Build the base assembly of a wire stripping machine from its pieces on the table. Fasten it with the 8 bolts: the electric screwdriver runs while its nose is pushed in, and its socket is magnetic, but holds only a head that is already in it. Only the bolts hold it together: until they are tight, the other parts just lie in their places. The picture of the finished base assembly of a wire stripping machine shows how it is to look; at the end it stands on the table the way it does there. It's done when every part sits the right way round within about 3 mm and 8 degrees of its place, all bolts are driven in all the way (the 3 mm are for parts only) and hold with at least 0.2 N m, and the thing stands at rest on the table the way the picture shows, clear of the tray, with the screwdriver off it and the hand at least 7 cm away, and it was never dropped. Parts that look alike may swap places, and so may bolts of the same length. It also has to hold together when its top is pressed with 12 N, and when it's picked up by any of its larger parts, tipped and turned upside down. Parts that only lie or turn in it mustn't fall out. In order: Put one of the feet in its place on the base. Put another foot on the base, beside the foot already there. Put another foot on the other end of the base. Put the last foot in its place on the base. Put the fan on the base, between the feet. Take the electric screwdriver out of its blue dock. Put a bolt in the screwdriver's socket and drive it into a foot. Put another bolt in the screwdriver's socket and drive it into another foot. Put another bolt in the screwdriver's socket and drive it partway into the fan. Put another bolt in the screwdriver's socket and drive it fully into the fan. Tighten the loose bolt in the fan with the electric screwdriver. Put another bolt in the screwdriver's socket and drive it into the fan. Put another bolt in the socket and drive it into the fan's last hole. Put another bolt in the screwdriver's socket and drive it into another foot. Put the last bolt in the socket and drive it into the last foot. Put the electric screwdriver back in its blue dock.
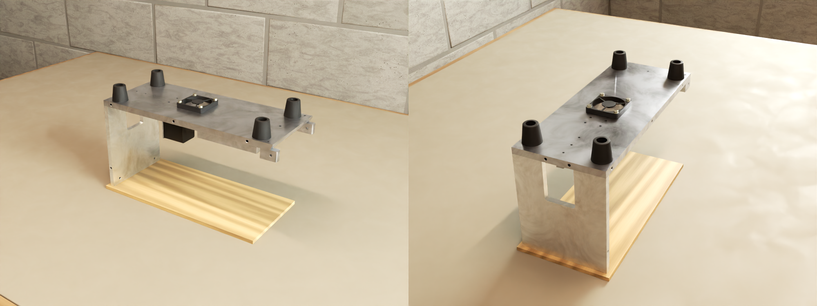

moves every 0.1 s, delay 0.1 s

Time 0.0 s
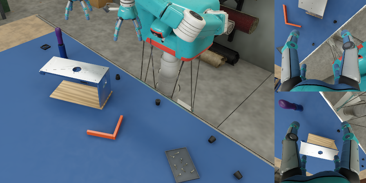C542 R428639555500600500570500429126t500427623i572500623m500572623r428500623e421618619 L491636500500600500430500571126t500573623i573500623m500427623r427500623e549610467

R501499501 L501499501
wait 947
R500500500 L500500500
R500508500e499508500 L500508500e499510499
R501516500e499517500 L500516500e498519498
R500520501e499521500 L500520500e498523498
R500516501e499519500 L501516501e498520498
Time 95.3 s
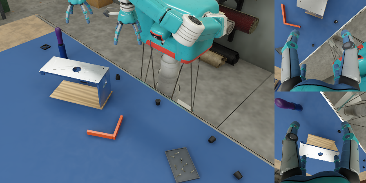C542 R428646555500600500570500429126t500427623i572500623m500572623r428500623e421624619 L491643500500600500430500571126t500573623i573500623m500427623r427500623e548617466

R502509501 L502510502
L502502502
hold
hold
R500500501
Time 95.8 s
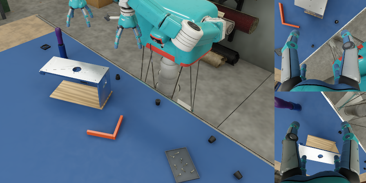C542 R428649555500600500570500429126t500427623i572500623m500572623r428500623e420626619 L491646500500600500430500571126t500573623i573500623m500427623r427500623e548620466

hold
hold
hold
B507500500
B519500500
B526500500
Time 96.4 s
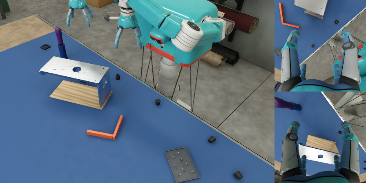C542 R427648554500600500570500429126t500427623i572500623m500572623r428500623e417627617 L490645499500600500430500571126t500573623i573500623m500427623r427500623e545620463

B523500500
B512500500
hold
hold
hold
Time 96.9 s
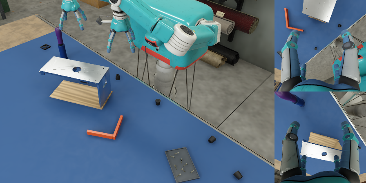C542 R421648548500600500570500429126t500427623i572500623m500572623r428500623e413626613 L485645494500600500430500571126t500573623i573500623m500427623r427500623e541620459

hold
hold
hold
hold
hold
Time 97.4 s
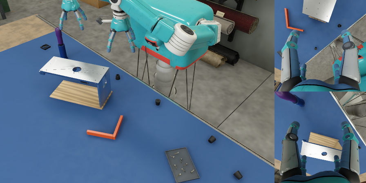C542 R421649548500600500570500429126t500427623i572500623m500572623r428500623e413627613 L484646493500600500430500571126t500573623i573500623m500427623r427500623e541620458

hold
hold
hold
hold
hold
hold
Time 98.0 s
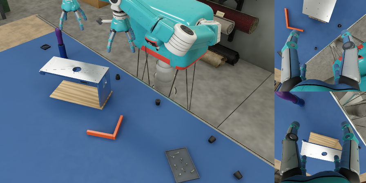C542 R421649548500600500570500429126t500427623i572500623m500572623r428500623e413627613 L484646493500600500430500571126t500573623i573500623m500427623r427500623e541620458

hold
hold
hold
hold
hold
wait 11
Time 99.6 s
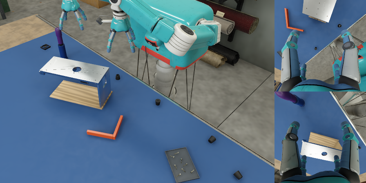C542 R421649548500600500570500429126t500427623i572500623m500572623r428500623e413627613 L484646493500600500430500571126t500573623i573500623m500427623r427500623e541620458

hold
hold
hold
hold
hold
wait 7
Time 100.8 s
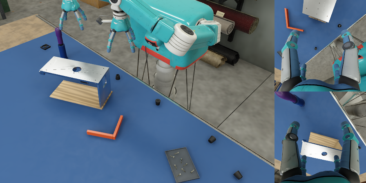C542 R421649548500600500570500429126t500427623i572500623m500572623r428500623e413627613 L484646493500600500430500571126t500573623i573500623m500427623r427500623e541620458

hold
hold
hold
hold
hold
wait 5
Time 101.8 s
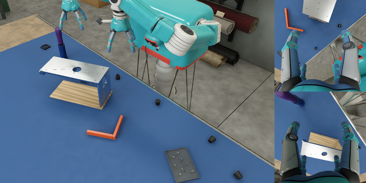C542 R421649548500600500570500429126t500427623i572500623m500572623r428500623e413627613 L484646493500600500430500571126t500573623i573500623m500427623r427500623e541620458

hold
hold
hold
hold
hold
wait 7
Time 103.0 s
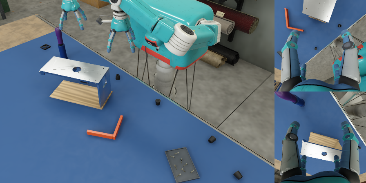C542 R421649548500600500570500429126t500427623i572500623m500572623r428500623e413627613 L484646493500600500430500571126t500573623i573500623m500427623r427500623e541620458

hold
hold
hold
hold
hold
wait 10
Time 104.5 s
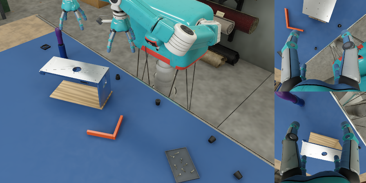C542 R421649548500600500570500429126t500427623i572500623m500572623r428500623e413627613 L484646493500600500430500571126t500573623i573500623m500427623r427500623e541620458

hold
hold
hold
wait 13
L502499500
L505499499e505497497
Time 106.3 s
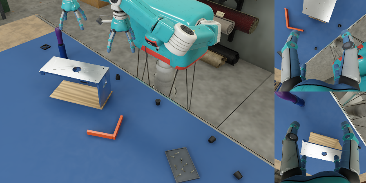C542 R421649548500600500570500429126t500427623i572500623m500572623r428500623e413627613 L484646493500600500430500571126t500573623i573500623m500427623r427500623e541620458

L510501498t500493500i493500500m500507500r507500500e511495495
L516505497t500488500i488500500m500512500r512500500e517494491
L521512495t500489500i489500500m500511500r511500500e523495488
L526519494t500491500i489500500m500511500r511500500e530495485
L529527494t500494500i489500500m500511500r511500500
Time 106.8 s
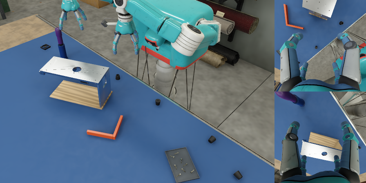C542 R421649548500600500570500429126t500427623i572500623m500572623r428500623e413627613 L492650491500600500430500571108t500561623i561500623m500439623r439500623e552617453

L530533494t500495500i489500500m500511500r511500500
L529537494t500495500i489500500m500511500r511500500
L528537494t500494500i489500500m500511500r511500500
L528538494t500492500i489500500m500511500r511500500e527517488
L528539493t500492500i488500500m500512500r512500500
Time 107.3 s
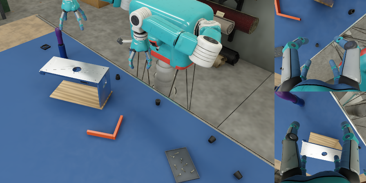C542 R421649548500600500570500429126t500427623i572500623m500572623r428500623e413627613 L508670487500600500430500571083t500551624i545500624m500455624r455500624e567627444

L527539492t500491500i488500500m500512500r512500500
L526540493t500492500i495500500m500505500r505500500
L524540495t500489500i494500500m500506500r506500500e523527493
Re500499501 L521539497t500488500
L518536497t500494498i488500497m500512497r512500497
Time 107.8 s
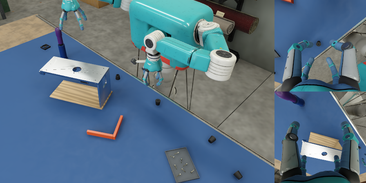C542 R421649548500600500570500429126t500427623i572500623m500572623r428500623e413627612 L521694483500600500430500571056t500537624i533500624m500467624r467500624e580640439

L515531498t500485494i475500490m500525490r525500490
L511527499t500498500i501500500m500499500r499500500
R500499500 L505517498t500500502
L503509498
L501503500
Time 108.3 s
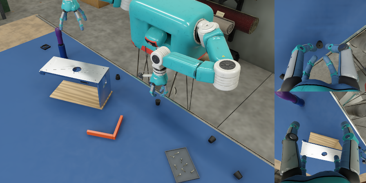C542 R421649548500600500570500429126t500427623i572500623m500572623r428500623e413627613 L527709482500600500430500571042t500529623i526500622m500474622r474500622e585646439

hold
hold
hold
hold
hold
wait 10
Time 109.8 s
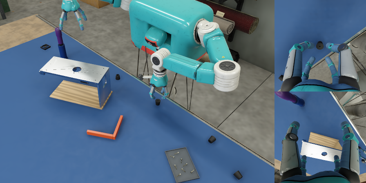C542 R421649548500600500570500429126t500427623i572500623m500572623r428500623e413627613 L527709482500600500430500571046t500529623i530500623m500470623r470500623e585647439

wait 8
L501499500
L501501500
L501505500
L501510500
L501513500
L500513501
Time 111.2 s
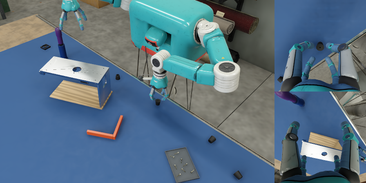C542 R421649548500600500570500429126t500427623i572500623m500572623r428500623e413627613 L527713481500600500430500571046t500529623i530500623m500470623r470500623e585650439

L500512501
L501511501
L501509501
L501505500
L501501500
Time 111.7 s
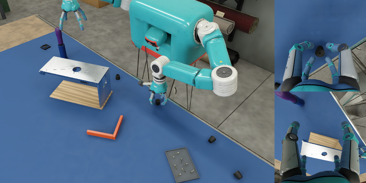C542 R421649548500600500570500429126t500427623i572500623m500572623r428500623e413627613 L527720481500600500430500571046t500529623i530500623m500470623r470500623e585654439

hold
L500499501t500498500i499500500m500501500r501500500
Lt500489500i490500500m500510500r510500500
Lt500487500i488500500m500512500r512500500
Lt500487500i488500500m500512500r512500500
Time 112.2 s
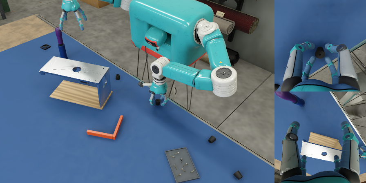C542 R421649548500600500570500429126t500427623i572500623m500572623r428500623e413627613 L527721481500600500430500571031t500521624i523500623m500477623r477500623e584654439

Lt500494500i488500500m500511500r511500500
Lt500496500i494500500m500506500r506500500
Lt500496498i497500498m500504498r503500498
Lt500490495i489500494m500512494r511500494
L501499500t500485492i482500489m500520489r519500489
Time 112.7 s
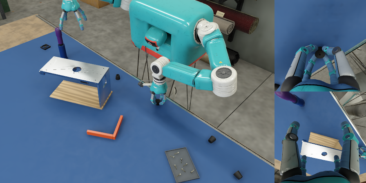C542 R421649548500600500570500429126t500427623i572500623m500572623r428500623e413627613 L527721481500600500430500571020t500515624i517500623m500482624r483500623e584654439

Lt500484491i479500488m500523487r522500488
Lm500523487r521500488
hold
hold
hold
hold
hold
hold
hold
Lm500523487
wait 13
Lm500523486
hold
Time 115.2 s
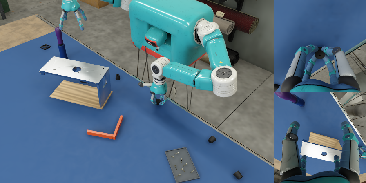C542 R421649548500600500570500429126t500427623i572500623m500572623r428500623e413627613 L527721481500600500430500571019t500514623i516500623m500482623r484500623e585654439

Lm500523487
hold
Li480499489
Li480499489
Li480499489
Li480499489
Li480499489
Li480499489
Li480499489
Li480499489
Li480499489
Li480499489r520499489
Li480499489r520499489
Li480499489r520499488
Li480499489r520499488
Li480499489r520499489
Li480499489r520499489
Li480499489r520499489
Li480499489r520499489
Li480499489r520499489
Li480499489r520499489
Li480499489r520499489
R501496500499499500500 Li480499489r520499489
R502493498499497499500t500501500i499500500m500499500r501500500e501495500 L501496501i480499489r520499489
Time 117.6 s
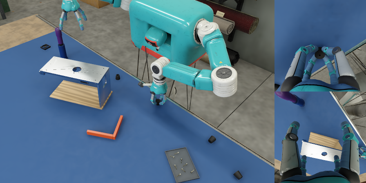C542 R421649548500600500571500429126t500427623i572500623m500572623r428500623e413627613 L527721481500600500430500571019t500514623i516500623m500482623r484500623e585654439

R503491495497493498500t500509500i491500500m500491500r509500500e502492500 L501493501i480499489r520499489
R504491492495489496500t500512500i488500500m500488500r512500500e502491502 L500489501i480499489r520499489
R505490488492483495500t500511499i489500499m500489499r511500499e503490503 L498483500500499501500i480499489r520499489
R507489484488478494500t500508499i490500499m500490499r510500499e504488504 L496477500501498502500i480499489r520499489
R509492481486474493500t500506500i489500500m500489500r511500500e502495503 L494473500504496503500i480499489r520499489
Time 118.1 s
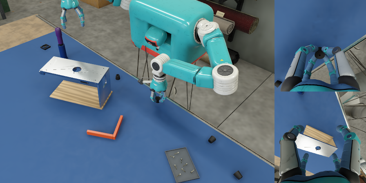C542 R423645541510599488586486451103t500441623i558500623m500558623r442500623e415621613 L527714481499600501429499570019t500514623i516500623m500482623r484500623e585650439

R510495479483471493500t500505500i488500500m500488500r512500500 L489469500506493505500i480499489r520499489
R510499479481470494500t500505500i488500500m500488500r512500500 L485469500509489506500t500486492i480499489r520499489
R509500479480471496500t500506500i488500500m500488500r512500500 L481470500512486508500i480499489r520499489
R509501479479472497500t500508500i488500500m500488500r512500500 L478471500514484509500i480499489m500523486r520499489
R511503479477472498500t500509500i488500500m500488500r512500500 L477472500515483509500i480499489r520499489
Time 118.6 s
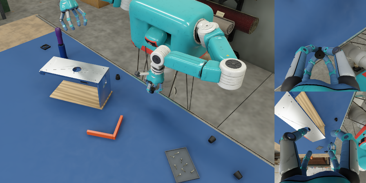C542 R429644529532589466595470512077t500451623i541500623m500541623r459500623e413628612 L517698482484597518417477551019t500514623i516500623m500482623r484500623e590644439

R511504479476474500500t500509500i489500500m500489500r511500500 L475473501516483508500i480499489r520499489
R510503479475475501500t500511500i495500500m500495500r505500500 L474474501518483508500i480499489r520499489
R510504478473476502500t500512500i496500500m500496500r504500500 L474474501519484508500i480499489r520499489
R511505478472477503500t500506500 L474474500519484507500i480499489r520499489
R512505479471479505500t500507498i485500496m500485496r515500496 L474475500520485505500i480499489r520499489
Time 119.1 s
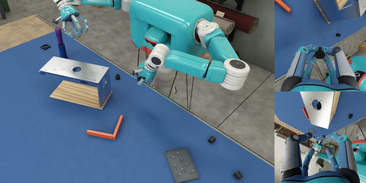C542 R435647516551568447576493564051t500466623i531500623m500531623r469500623e411643609 L502684482462583540412454510019t500514623i516500623m500482623r484500623e591646439

R512505479470481505500t500517494i472500488m500472488r528500488 L475476500521486505500i480499489r520499489
R513505479469483506500t500524490i467500481m500467481r533500481 L475476501521486505500i480499489r520499489
R513505479469484507500t500498503i511500504m500511504r489500504 L474476501522487504500i480499489r520499489
R514504479470486507500t500489505 L473477500523489503500i480499489r520499489
R515504478472489507500i522500509r478500509 L473478499523490502500i480499489r520499489
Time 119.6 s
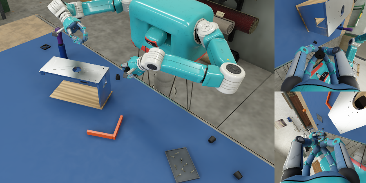C542 R442650503564540434550543575031t500475622i519500621m500519621r481500621e413661602 L486671483444559559417453468019t500514623i516500623m500482623r484500623e587651439

R514503481476492506500t500495501 L473477500523490502500i480499489r520499489
R512502485481494505500 L472478501524491502500i480499489r520499489
R509501489487496503500m500502500 L471479501524493501500i480499489r520499489
R507501492493498502500 L472480501524494501500i480499489r520499489
R504500496 L473481501524495501500i480499489r520499489
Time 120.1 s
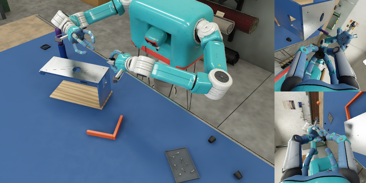C542 R447651495568524431538568562045t500471623i529500623m500529623r471500623e417671596 L470659483434528570425474439019t500514623i516500623m500482623r484500623e576660441

R503499499 L475483501524496500500i480499489r520499489
R501498500 L479485501520497501500i480499489r520499489
L483489502516498501500i480499489r520499489
L488493502512498500500i480499489r520499489
L493496501507499500500i480499489r520499489
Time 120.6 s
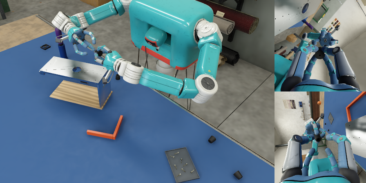C542 R448651494568524431538569562046t500471623i529500623m500530623r471500623e417671595 L459652484430503572428498430019t500514623i516500623m500482623r484500623e566669444

L497497500504499500500i480499489r520499489
Li480499489r520499489
Li480499489r520499489
Li480499489r520499489
Li480499489r520499489
Li480499489r520499489
Li480499489r520499489
Li480499489r520499489
Li480499489r520499489
Li480498489r520498489
Li480498489r520498489
Li480498489r520498489
Li480498489r520498489
Li480498489r520498489
Lt500486493i480498489r520498489
Li480498489r520498489
Li480498489r520498489
Li480498489r520498489
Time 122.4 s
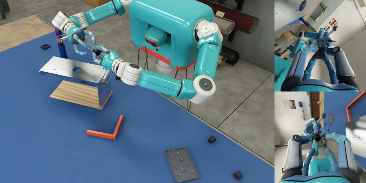C542 R448651494568524431538568562046t500471623i529500623m500530623r471500623e417671595 L458651483430500571429500430019t500514623i516500623m500483623r484500623e566669445

Li480498489r520498489
Li480498489r520498489
Li480498489r520498489
Li480498489r520498489
Li480498489r520498489
Li480498489r520498489
Li480498489r520498489
Li480498489r520498489
Li480498489r520498489
Li480498489r520498489
Li480498489r520498489
Li480498489r520498489
Li480498489r520498489
Li480498489r520498489
Li480498489r520498489
Li480498489r520498489
Li480498489r520498489
Li480498489r520498489
Li480498489r520498489
Li480498489r520498489
Li480498489r520498489
Li480498489r520498489
R502498500 Li480498489r520498489
R504498498 Li480498489m500523487r520498489
R506498496 Li480498489r520498489
R508498494 Li480498489r520498489
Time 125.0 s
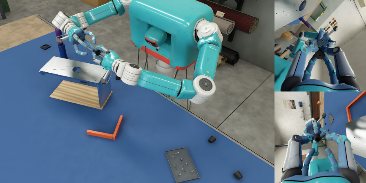C542 R449651493568525431538569562046t500471623i529500623m500530623r471500623e417671594 L458651483430500571429500430019t500514623i516500623m500483623r484500623e566669445

R510498493 Li480498489r520498489
R510498492 Li480498489r520498489
R509498493 Li480498489r520498489
R508498494 Li480498489r520498489
R506498496 Li480498489r520498489
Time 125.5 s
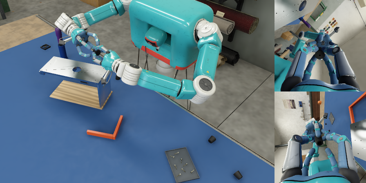C542 R453651489568525431538568562046t500471623i529500623m500530623r471500623e419670590 L458651483430500571429500430019t500514623i516500623m500483623r484500623e566669445

R505498497 Li480498489r520498489
R503499498 Li480498489r520498489
Li480498489r520498489
Li480498489r520498489
Rt500502500i498500500m500497500r502500500 Li480498489r520498489
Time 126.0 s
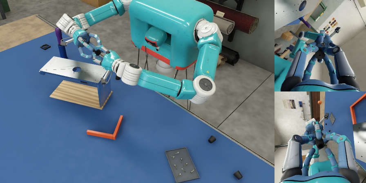C542 R455651487568524431538568562046t500471623i529500623m500530623r471500623e419670589 L458651483430500571429500430019t500514623i516500623m500483623r484500623e566669445

R501498501t500510500i489500500m500489500r511500500 Li480498489r520498489
Rt500511500i488500500m500488500r512500500 Li480498489r520498489
Rt500512500i488500500m500487500r512500500 Li480498489r520498489
R501499500t500505500i495500499m500495499r505500499 Li480498489r520498489
Rt500505498i491500496m500491496r509500496 Li480498489r520498489
Rt500510495i484500492m500484492r516500492 Li480498489r520498489
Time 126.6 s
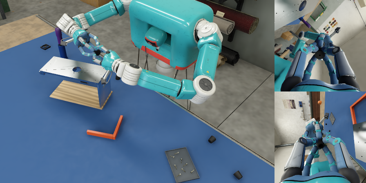C542 R455651487568524431538569562020t500483623i517500623m500517623r483500623e419670589 L458651483430500571429500430019t500514623i516500623m500483623r484500623e566669445

Rt500514492i479500488m500479488r521500488 Li480498489r520498489
Ri481500489m500480489r519500489 Li480498489r520498489
Rr519500490 Li480498489r520498489
Li480498489r520498489
Ri481500490 Li480498489r520498489
Li480498489r520498489
Li480498489r520498489
Li480498489r520498489
Li480498489r520498489
Li480498489r520498489
Li480498489r520498489
Ri481500489 Li480498489r520498489
Li480498489r520498489
Li480498489r520498489
Li480498489r520498489
Li480498489r520498489
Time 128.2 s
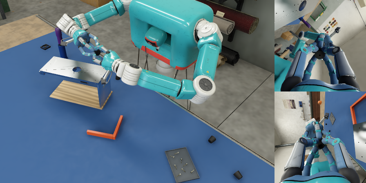C542 R455651487568524431538569562016t500485622i515500622m500515622r485500622e419670589 L458651483430500571429500430019t500514623i516500623m500483623r484500623e566670445

Li480498488r520498489
Li480498488r520498489
Li480498489r520498489
Li480498489r520498489
Li480498489r520498489
Li480498489r520498489
Li480498489r520498489
Li480498489r520498489
Li480498489r520498489
Li480498489r520498489
Li480498489r520498489
Li480498489r520498489
Li480498489r520498489
Rm500481490 Li480498488r520498489
Li480498488r520498489
Li480498489r520498489
Li480498489r520498489
Rm500481489 Li480498489r520498489
Li480498489r520498489
Li480498489r520498489
Li480498489r520498489
Li480498489r520498489
Li480498489r520498489
Li480498489r520498489
Li480498489r520498489
Li480498489r520498489
Li480498489r520498489
Li480498489r520498489
Rt500512494 Lt500493496i489499495m500512494r510499495
Ri481499489 Lt500499500i499500500m500501500r501500500
Ri481499489 Lt500502500i501500500m500499500r499500500
Ri481499489 Lt500503500i502500500m500498500r498500500
R501498501i481499489r519499489 Lt500503499i503500499m500497499r497500499
